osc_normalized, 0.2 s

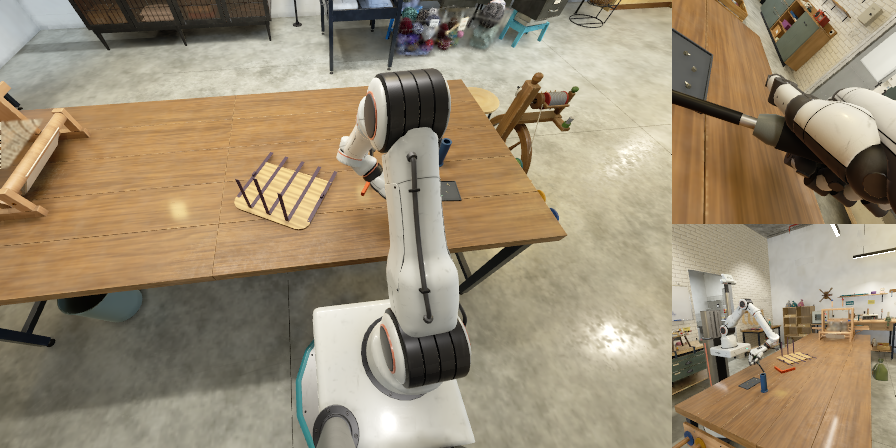R 486 -140 36, -26 -17 -95, -44 -85 28, 0, tips 92 136 112, 31 65 111, 7 60 97, -17 62 87, -41 64 74. Base. Camera 11 148 789, 53 -6 -85, -12 -99 0

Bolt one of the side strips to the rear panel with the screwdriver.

[0.062, 0.248, 0.034, 0.130, -0.004, -0.185, 1.00, 0.000, 0.000, 0.000, 0.000, 0.000, 0.000, 0.000, 0.000, 0.000, 0.000, 0.000, 0.000, 0.000, 0.000, 0.000, 0.000, 0.000, 0.000]
